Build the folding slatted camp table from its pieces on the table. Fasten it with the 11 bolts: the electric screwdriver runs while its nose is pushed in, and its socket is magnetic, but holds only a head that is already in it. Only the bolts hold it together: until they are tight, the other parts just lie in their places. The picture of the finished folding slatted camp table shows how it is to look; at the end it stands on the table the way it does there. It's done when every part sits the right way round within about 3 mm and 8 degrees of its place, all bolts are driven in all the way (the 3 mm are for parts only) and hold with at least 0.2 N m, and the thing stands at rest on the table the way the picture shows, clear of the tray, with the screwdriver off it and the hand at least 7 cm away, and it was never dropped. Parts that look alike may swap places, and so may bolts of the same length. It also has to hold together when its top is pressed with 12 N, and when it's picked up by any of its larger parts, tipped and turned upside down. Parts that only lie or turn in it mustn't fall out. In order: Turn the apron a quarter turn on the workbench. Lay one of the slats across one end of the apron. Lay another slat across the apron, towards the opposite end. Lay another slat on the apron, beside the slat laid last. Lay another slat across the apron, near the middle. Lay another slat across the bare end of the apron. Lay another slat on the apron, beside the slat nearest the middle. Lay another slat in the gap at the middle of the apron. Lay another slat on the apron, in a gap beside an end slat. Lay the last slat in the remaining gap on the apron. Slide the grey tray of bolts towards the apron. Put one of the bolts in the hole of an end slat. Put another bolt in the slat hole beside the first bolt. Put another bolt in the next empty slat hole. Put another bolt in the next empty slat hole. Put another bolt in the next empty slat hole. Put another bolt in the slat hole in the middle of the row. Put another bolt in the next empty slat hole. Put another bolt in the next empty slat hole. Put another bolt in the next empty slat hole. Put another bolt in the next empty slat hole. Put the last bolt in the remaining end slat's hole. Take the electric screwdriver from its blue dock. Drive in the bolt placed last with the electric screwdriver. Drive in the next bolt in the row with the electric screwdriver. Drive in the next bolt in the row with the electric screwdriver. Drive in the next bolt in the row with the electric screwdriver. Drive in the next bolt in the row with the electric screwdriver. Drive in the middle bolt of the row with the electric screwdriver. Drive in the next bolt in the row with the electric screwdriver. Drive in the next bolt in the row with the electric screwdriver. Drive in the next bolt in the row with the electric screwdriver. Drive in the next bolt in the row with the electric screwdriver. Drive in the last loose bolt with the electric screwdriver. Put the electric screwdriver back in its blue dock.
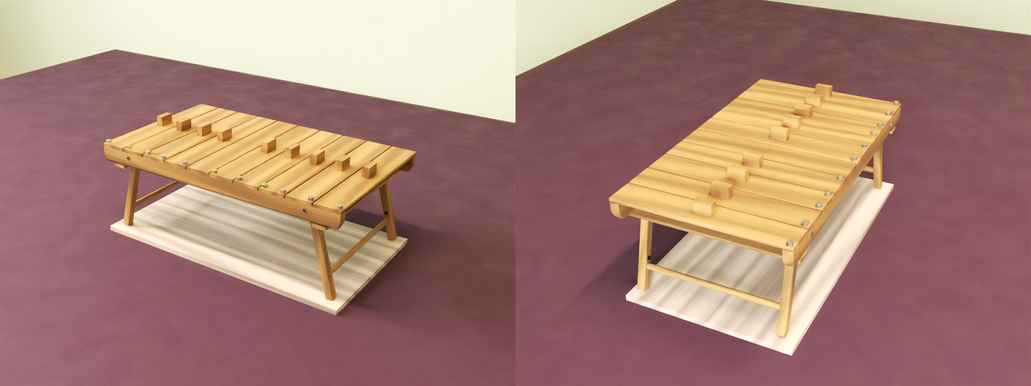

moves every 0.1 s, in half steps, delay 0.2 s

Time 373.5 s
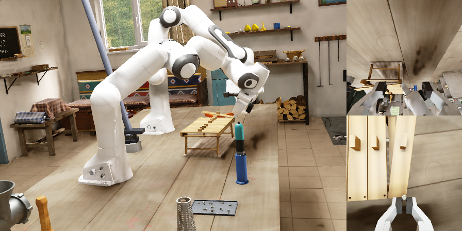C513 R569618735454585527541494591006e501533655 L587608772484591461592500461059e504488804

R501504504500496500500
R500504502500494500500
hold
R502504502502504498500
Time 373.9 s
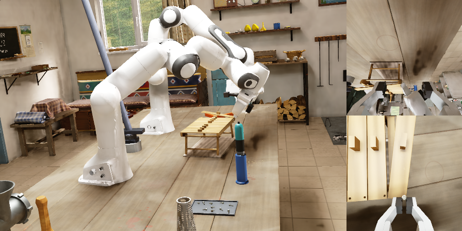C513 R569618735454585527542494590006e501533654 L587608772484591461592500461059e504488804

R500506502500508498500
R500506500500504500500
R500504502500496500500
R500504502500494500500
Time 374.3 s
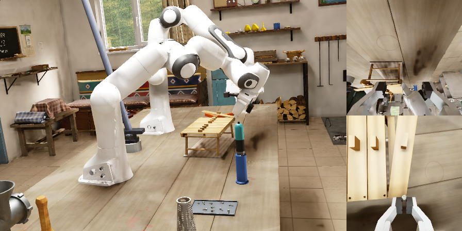C513 R570618735455585527542493591006e501533654 L587608772484591461592500461059e504488804

R498504502
R498504502502504500500
R500506502502508500500
hold
